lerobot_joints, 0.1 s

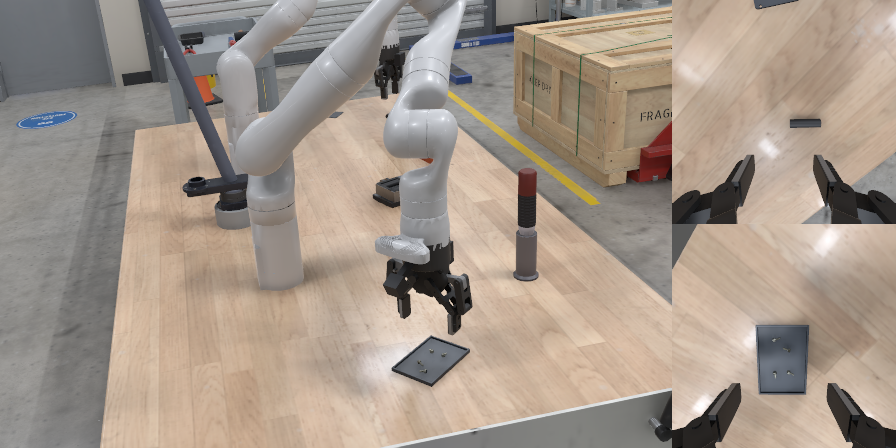R joints -20 49 68 112 -55 59 -28, 259 -694 82, 0 0 -100, -62 78 0, 85. L joints -4 53 51 81 -43 67 -74, 542 606 97, 0 -1 -100, 71 70 0, 62. Camera -45 -1741 753, 14 90 -41, 98 -20 -9
{"right_j1.pos": -19.7, "right_j2.pos": 49.2, "right_j3.pos": 67.6, "right_j4.pos": 112.2, "right_j5.pos": -54.8, "right_j6.pos": 59.0, "right_j7.pos": -28.0, "right_grip.pos": 100, "left_j1.pos": -3.7, "left_j2.pos": 53.1, "left_j3.pos": 51.5, "left_j4.pos": 80.9, "left_j5.pos": -42.9, "left_j6.pos": 66.9, "left_j7.pos": -73.6, "left_grip.pos": 73}

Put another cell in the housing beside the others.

{"right_j1.pos": -19.7, "right_j2.pos": 49.2, "right_j3.pos": 67.7, "right_j4.pos": 112.2, "right_j5.pos": -54.8, "right_j6.pos": 59.0, "right_j7.pos": -27.9, "right_grip.pos": 100, "left_j1.pos": -7.9, "left_j2.pos": 56.1, "left_j3.pos": 50.5, "left_j4.pos": 75.9, "left_j5.pos": -43.7, "left_j6.pos": 68.2, "left_j7.pos": -73.8, "left_grip.pos": 73}
